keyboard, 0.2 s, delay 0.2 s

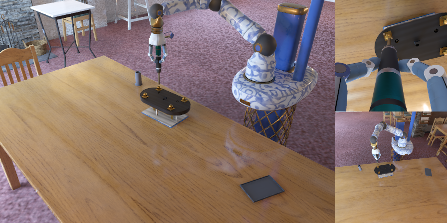R -53 648 1510, 0 100 -2, 5 -2 -100, 20, tips 0 -25 145, 15 10 145, -7 8 145. Base. Camera 933, 0 54 84, 100 0 0

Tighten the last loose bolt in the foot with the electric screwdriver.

> d1 f8 w4 x1
